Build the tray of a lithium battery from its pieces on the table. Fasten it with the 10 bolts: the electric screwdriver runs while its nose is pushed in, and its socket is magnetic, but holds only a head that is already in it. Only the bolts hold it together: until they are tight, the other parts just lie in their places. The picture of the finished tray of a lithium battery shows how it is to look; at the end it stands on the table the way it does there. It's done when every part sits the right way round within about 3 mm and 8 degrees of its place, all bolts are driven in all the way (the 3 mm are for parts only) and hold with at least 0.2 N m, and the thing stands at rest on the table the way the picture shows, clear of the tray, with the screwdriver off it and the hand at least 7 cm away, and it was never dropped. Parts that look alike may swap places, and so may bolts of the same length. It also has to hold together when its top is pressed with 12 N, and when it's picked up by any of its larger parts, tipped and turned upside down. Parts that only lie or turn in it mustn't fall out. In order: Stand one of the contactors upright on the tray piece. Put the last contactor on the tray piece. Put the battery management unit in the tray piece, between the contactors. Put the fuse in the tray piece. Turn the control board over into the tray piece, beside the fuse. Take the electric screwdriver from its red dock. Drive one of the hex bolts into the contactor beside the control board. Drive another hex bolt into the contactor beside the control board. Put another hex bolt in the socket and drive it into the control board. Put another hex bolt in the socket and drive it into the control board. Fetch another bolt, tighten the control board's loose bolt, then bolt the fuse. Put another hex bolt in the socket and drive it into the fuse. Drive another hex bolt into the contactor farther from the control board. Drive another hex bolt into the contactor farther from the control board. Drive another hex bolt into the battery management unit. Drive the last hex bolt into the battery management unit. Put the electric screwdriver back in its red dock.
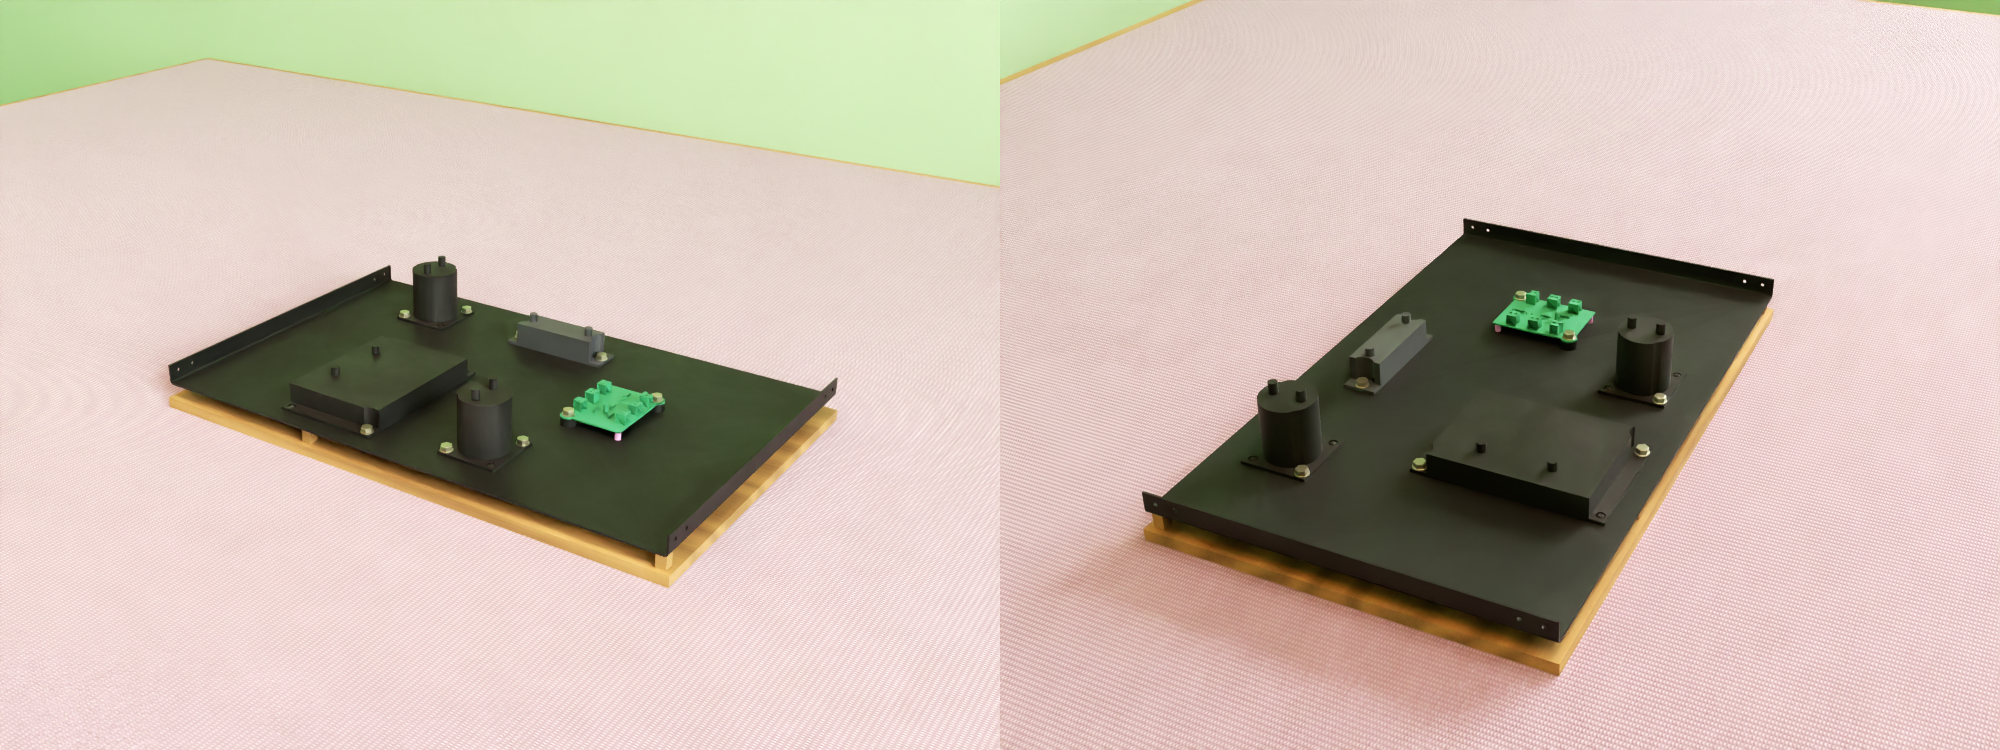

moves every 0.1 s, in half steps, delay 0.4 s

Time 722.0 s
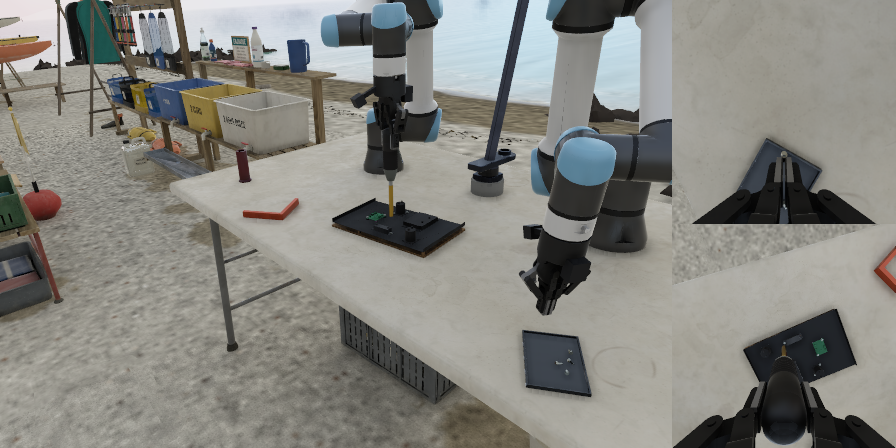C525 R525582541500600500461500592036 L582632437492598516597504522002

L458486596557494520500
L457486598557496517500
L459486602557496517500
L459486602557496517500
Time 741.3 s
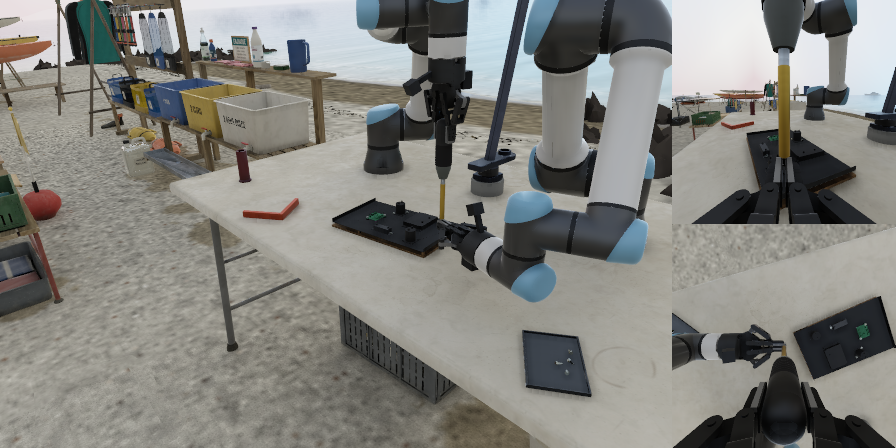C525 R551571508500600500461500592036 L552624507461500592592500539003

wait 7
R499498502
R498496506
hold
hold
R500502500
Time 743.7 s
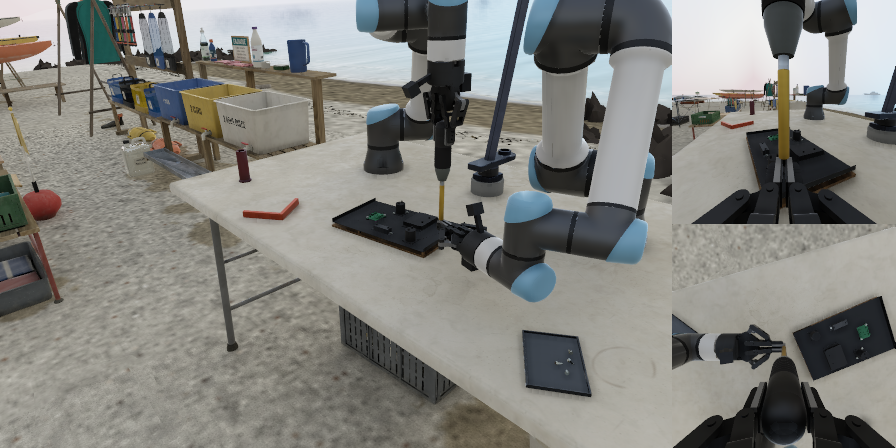C525 R551572509500600500461500592036 L552624507461500592592500539003

hold
R500498500
hold
hold
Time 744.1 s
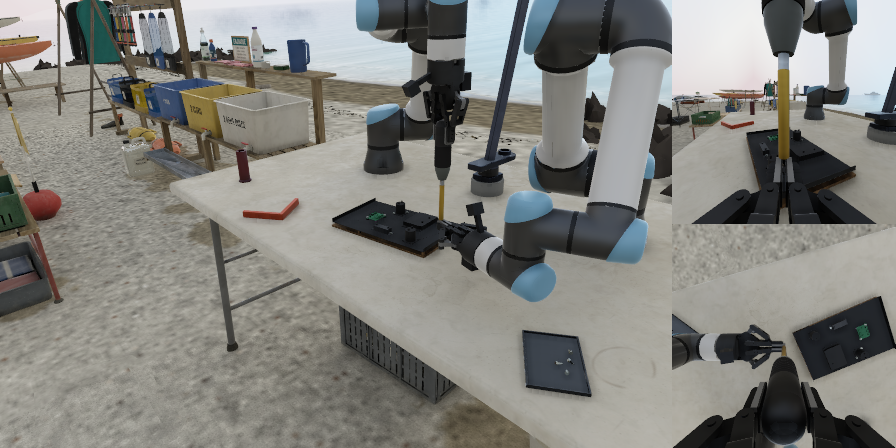C525 R551571509500600500461500592036 L552624507461500592592500539003

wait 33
L500500500500500500505
hold
hold
hold
hold
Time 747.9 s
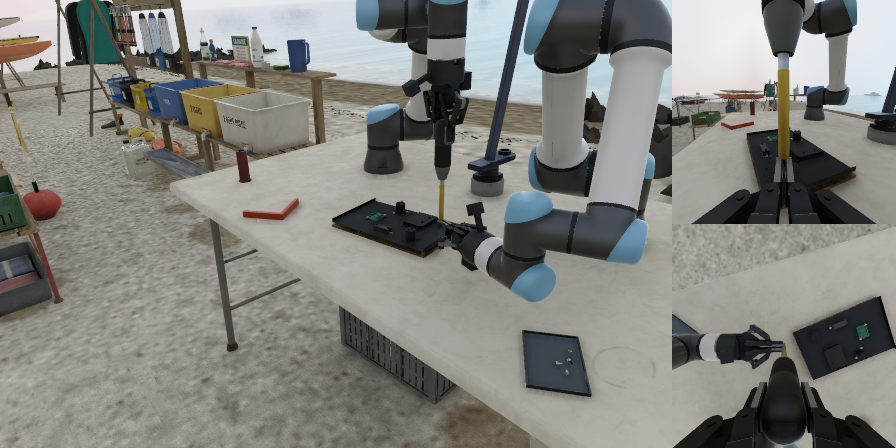C525 R551571509500600500461500592036 L552623507461499592592500539002

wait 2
R500496500 L502500497
R499492502 L503500492
R500488503 L506500482498500499500
R499484504 L508502469496500495500
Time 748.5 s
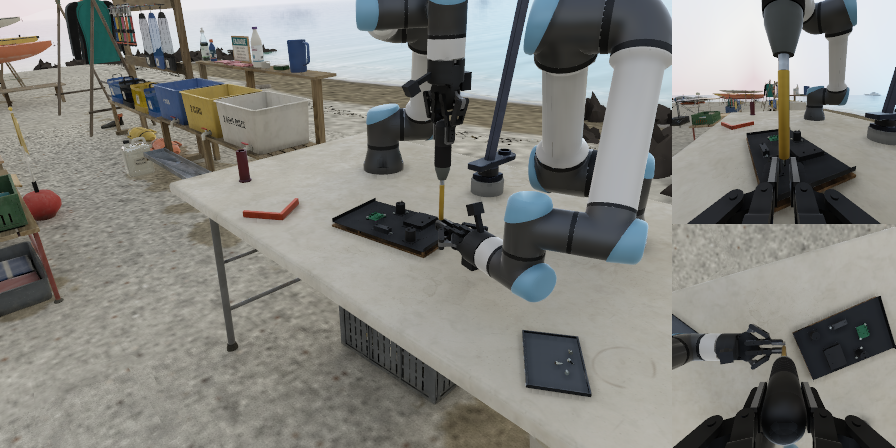C525 R551571509500600500461500592036 L552623507461499592592500539011

R490486513 L513504450492500481500
R477490525 L520506433484498468500
R462500544 L522506419477496458500
R450510560 L524506411471494451500
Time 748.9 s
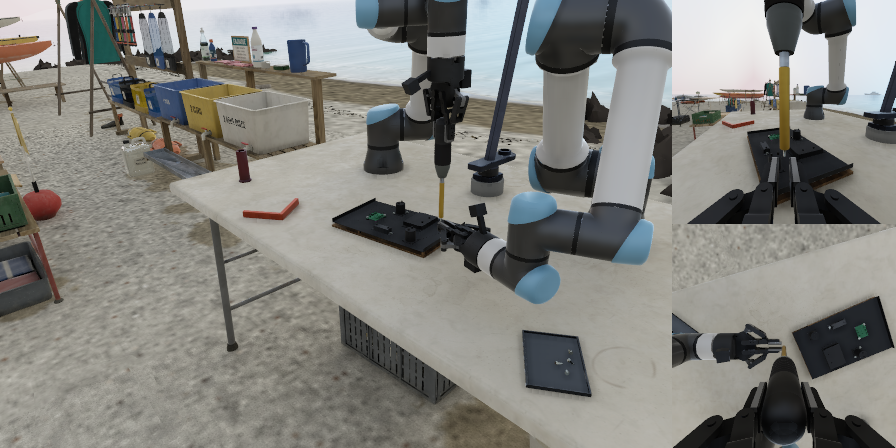C525 R551570509500600500461500592036 L553624504461501592592500539011

R440516570 L526506407468490449500
R438518573 L527508410468486449500
R438520573 L526510412468482449500
R440520575 L527510410467478451500
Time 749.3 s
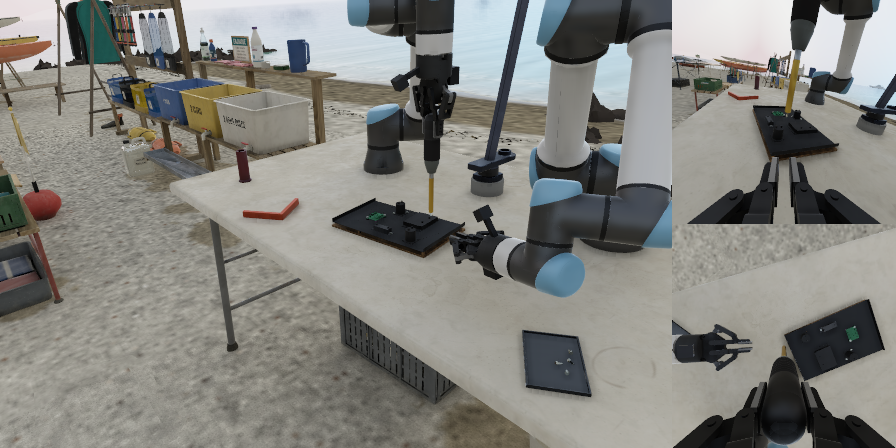C525 R544570517500600500461500592036 L557625488462523590589481542011

R439520572 L528512409466476452500
R441520566 L528512409463476455500
R443524563 L529512404462472457500
R454528555 L529512404463470460500
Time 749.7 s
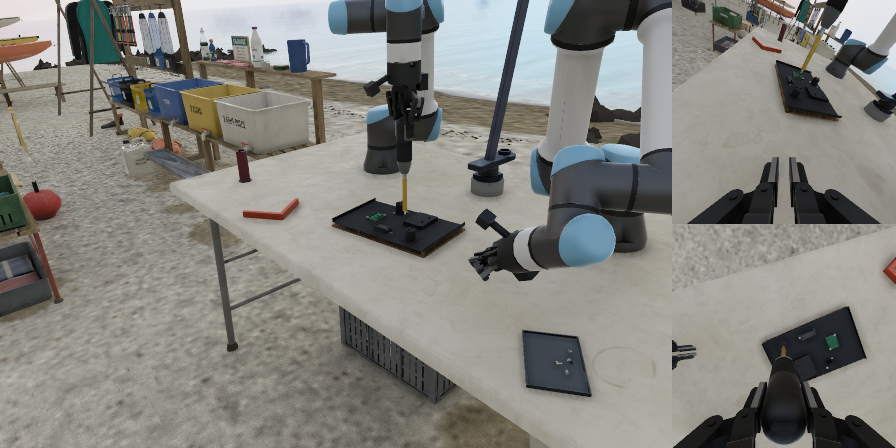C525 R531575533501600500461501592036 L563627468467555576571462559011

R469534539 L530512405461468461500
R482538521 L532510407459466465500
R493536510 L530506405457464468500
R498526503 L528504409459464472500
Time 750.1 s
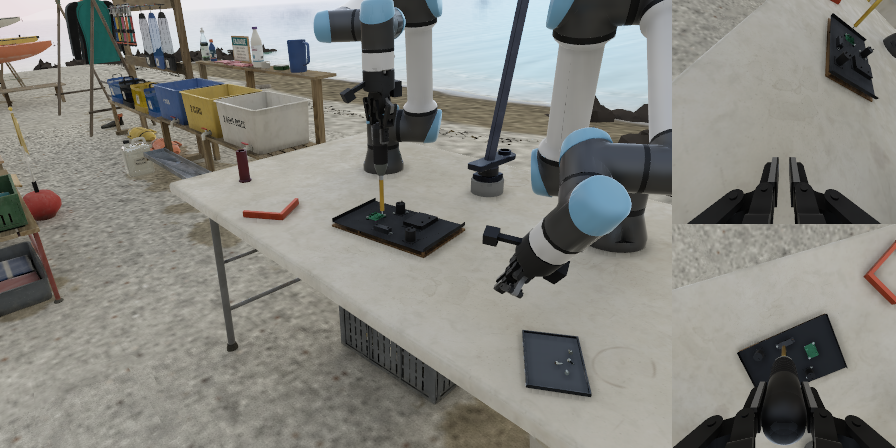C525 R518580547500600500461501592036 L570629447477582553544460581011

R499514502 L525506416462466477500
R497506500 L521512428466472482500
R498502499 L513518455477482488500
L504520481486492492500
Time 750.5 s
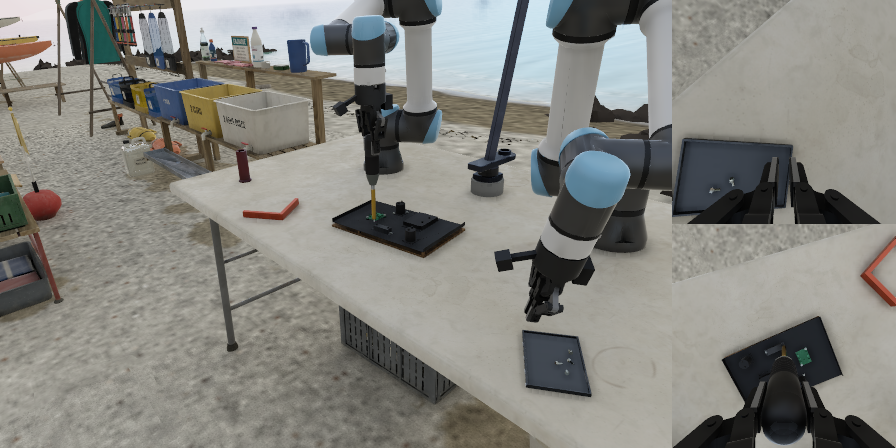C525 R514589552500600500461500592036 L577631426489597522512479597011

L501514496492498497500
L500506500
hold
hold
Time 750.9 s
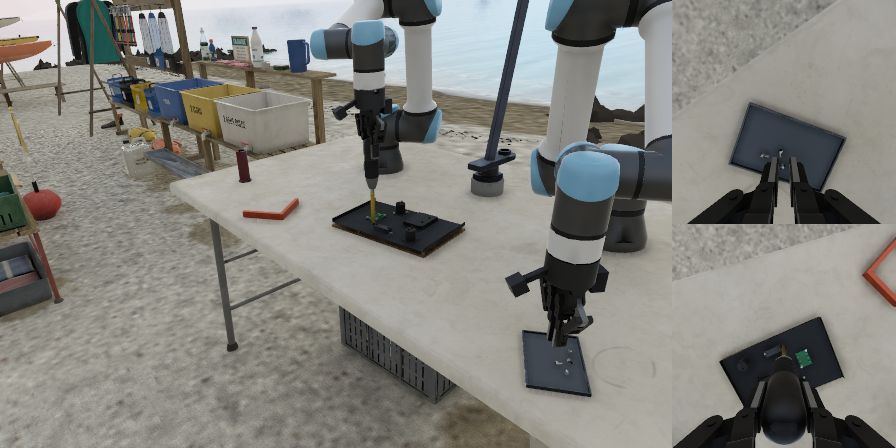C525 R514591552500600500461500592036 L581633413499600502492498600011

hold
hold
hold
hold
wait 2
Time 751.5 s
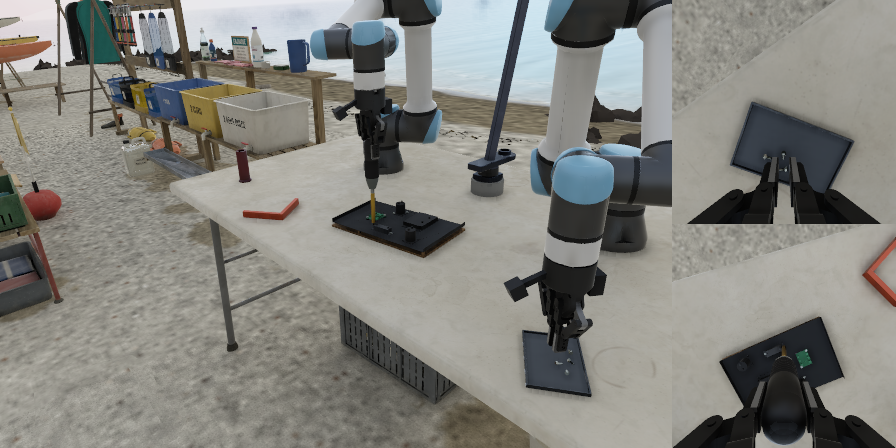C525 R514591552500600500461500592036 L581635413499600500492500600011

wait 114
R501498498 L503506500
R501500498 L504514501
R504502498 L507524500
R504504498 L507528500
R501504498 L507526500
R500504500 L503520500
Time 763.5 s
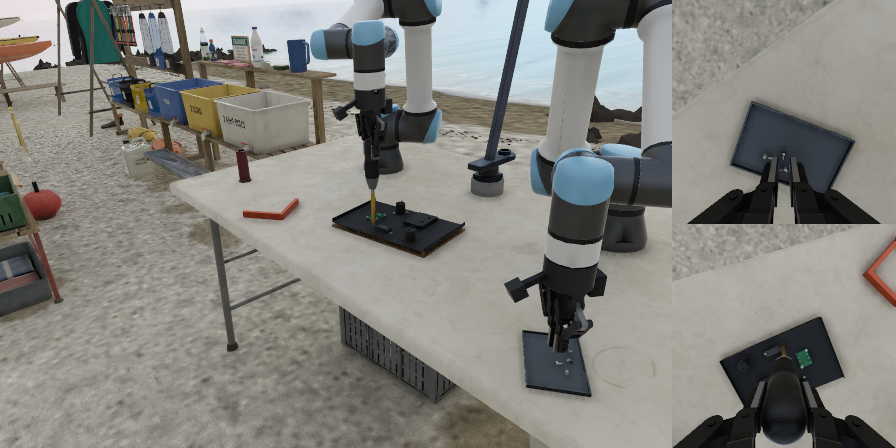C525 R514591552500600500461500592036 L581636413499600500492500600011

R500504500 L503514500
L500510500
R500500500 L500508500
L500506500
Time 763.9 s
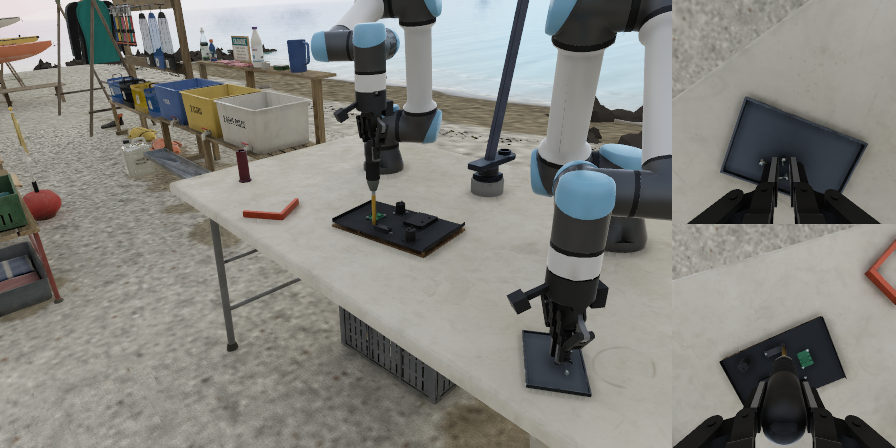C525 R515592551500600500461500592036 L582641413499600500492500600011

L500504500
hold
hold
hold
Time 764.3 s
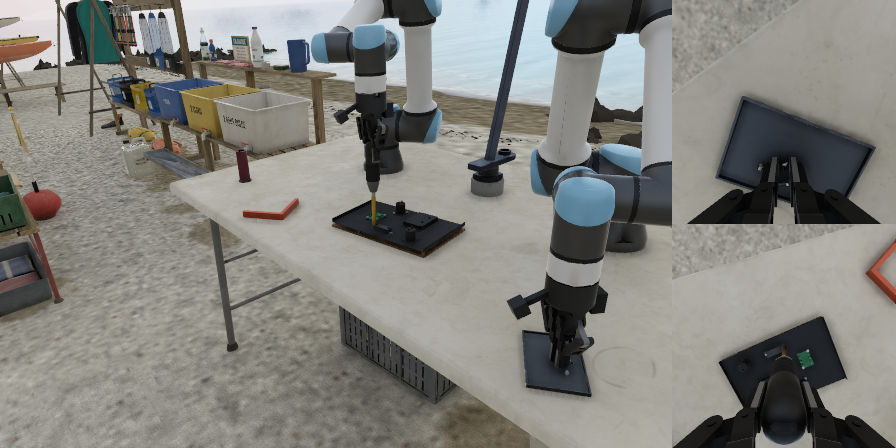C525 R515593551500600500461500592036 L583643413499600500492500600011

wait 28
R500500500 L500500500500500500489
R500502500
R500504500
R500506500
R500506500
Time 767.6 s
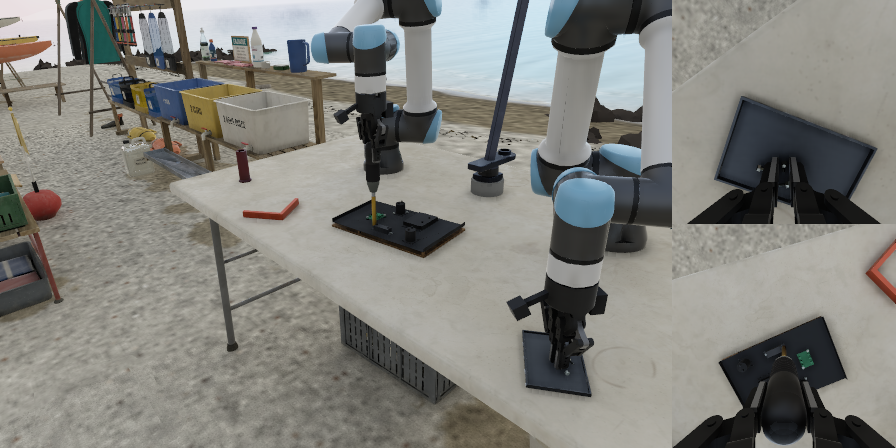C525 R515593551500600500461500592036 L582644413499600500492500600011

R500506500
R500508500 L497500500
L492498497
R502506501 L491498496
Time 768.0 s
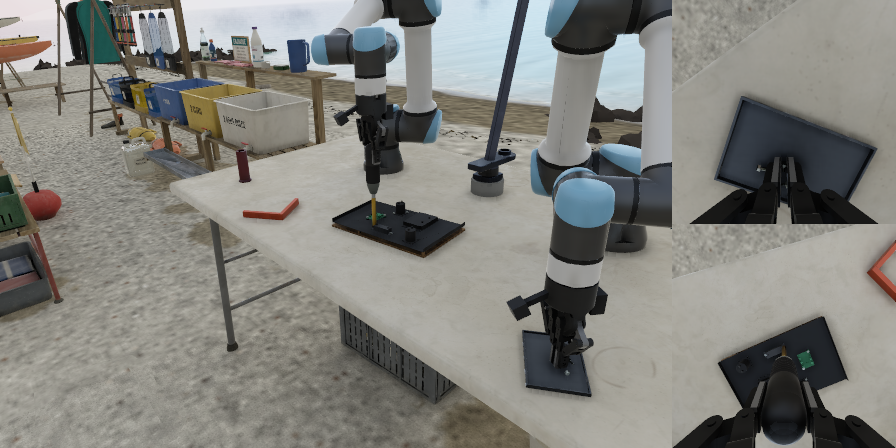C525 R515594551500600500461500592036 L582644413499600500492500600006

L491500498
R500506500
R500508500 L498500499
L498500499500500500514
